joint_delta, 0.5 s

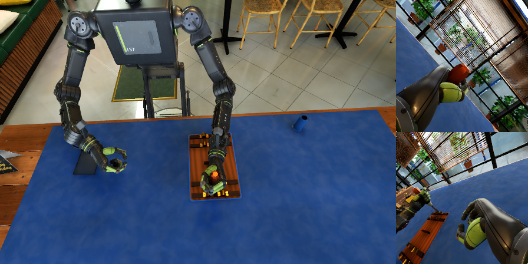R joints 29 31 -33 93 80 -40 33, 537 -50 126, -8 90 -42, 100 8 0, 2, tips 18 34 106, 18 59 108, 6 44 74, -10 40 66, -21 39 60. L joints 29 27 -22 76 -24 1 144, 686 221 192, 64 -77 5, -76 -64 -11, 0, tips 35 -64 102, 20 -38 68, 6 -36 68, -9 -32 64, -22 -30 62. Torso joints 391. Base. Camera 860 225 824, -53 0 -85, 4 100 -2

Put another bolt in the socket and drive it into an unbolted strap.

R500500500500500500500499t500500500i500500499m500500500r500500499l500500500 L496496504494498507494500t500498499i501491489m499490491r499489489l499490486 B500500500
